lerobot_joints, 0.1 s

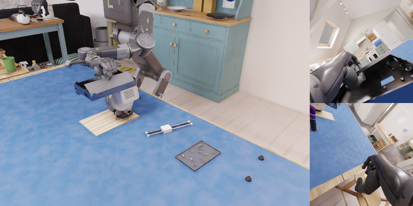R joints 51 78 -35 121 89 -71 4, 400 -304 324, 0 0 -100, 82 57 0, 19, tips 17 23 106, 17 71 108, 6 44 75, -10 41 66, -22 39 60. L joints 39 34 -35 70 -41 -102 90, 520 546 199, 4 76 -65, -2 -65 -76, 0, tips 18 -41 106, 19 -54 108, 7 -45 62, -10 -43 56, -22 -42 51. Torso joints 343. Base. Camera 1047 1339 621, -61 -62 -49, -71 70 0
{"right_j1.pos": 51.5, "right_j2.pos": 77.8, "right_j3.pos": -35.2, "right_j4.pos": 120.6, "right_j5.pos": 88.7, "right_j6.pos": -70.9, "right_j7.pos": 4.1, "right_grip.pos": 20, "right_thumb_x.pos": 17.0, "right_thumb_y.pos": 23.4, "right_thumb_z.pos": 106.2, "right_index_x.pos": 16.8, "right_index_y.pos": 70.6, "right_index_z.pos": 107.8, "right_middle_x.pos": 5.8, "right_middle_y.pos": 44.0, "right_middle_z.pos": 74.7, "right_ring_x.pos": -10.0, "right_ring_y.pos": 40.6, "right_ring_z.pos": 65.5, "right_little_x.pos": -21.5, "right_little_y.pos": 39.4, "right_little_z.pos": 59.8, "left_j1.pos": 39.0, "left_j2.pos": 33.6, "left_j3.pos": -34.5, "left_j4.pos": 70.0, "left_j5.pos": -40.9, "left_j6.pos": -102.4, "left_j7.pos": 90.0, "left_grip.pos": 0, "left_thumb_x.pos": 17.9, "left_thumb_y.pos": -41.4, "left_thumb_z.pos": 106.2, "left_index_x.pos": 18.8, "left_index_y.pos": -54.2, "left_index_z.pos": 107.6, "left_middle_x.pos": 6.5, "left_middle_y.pos": -44.8, "left_middle_z.pos": 62.4, "left_ring_x.pos": -9.8, "left_ring_y.pos": -43.1, "left_ring_z.pos": 56.0, "left_little_x.pos": -21.6, "left_little_y.pos": -41.5, "left_little_z.pos": 50.8, "t1.pos": 342.8, "forward.pos": 0.0, "left.pos": 0.0, "turn_left.pos": 0.0}

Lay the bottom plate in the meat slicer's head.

{"right_j1.pos": 51.5, "right_j2.pos": 77.8, "right_j3.pos": -35.2, "right_j4.pos": 120.6, "right_j5.pos": 88.7, "right_j6.pos": -70.9, "right_j7.pos": 4.0, "right_grip.pos": 20, "right_thumb_x.pos": 16.7, "right_thumb_y.pos": 23.8, "right_thumb_z.pos": 106.7, "right_index_x.pos": 16.8, "right_index_y.pos": 70.6, "right_index_z.pos": 107.7, "right_middle_x.pos": 5.8, "right_middle_y.pos": 44.1, "right_middle_z.pos": 74.7, "right_ring_x.pos": -10.0, "right_ring_y.pos": 40.7, "right_ring_z.pos": 65.5, "right_little_x.pos": -21.4, "right_little_y.pos": 39.4, "right_little_z.pos": 59.8, "left_j1.pos": 39.0, "left_j2.pos": 33.6, "left_j3.pos": -34.4, "left_j4.pos": 70.4, "left_j5.pos": -40.7, "left_j6.pos": -102.7, "left_j7.pos": 89.7, "left_grip.pos": 0, "left_thumb_x.pos": 19.9, "left_thumb_y.pos": -52.4, "left_thumb_z.pos": 100.0, "left_index_x.pos": 22.0, "left_index_y.pos": -40.3, "left_index_z.pos": 98.6, "left_middle_x.pos": 6.5, "left_middle_y.pos": -44.9, "left_middle_z.pos": 62.3, "left_ring_x.pos": -10.0, "left_ring_y.pos": -43.4, "left_ring_z.pos": 55.9, "left_little_x.pos": -21.2, "left_little_y.pos": -41.6, "left_little_z.pos": 50.7, "t1.pos": 342.7, "forward.pos": 0.0, "left.pos": 0.0, "turn_left.pos": 0.0}
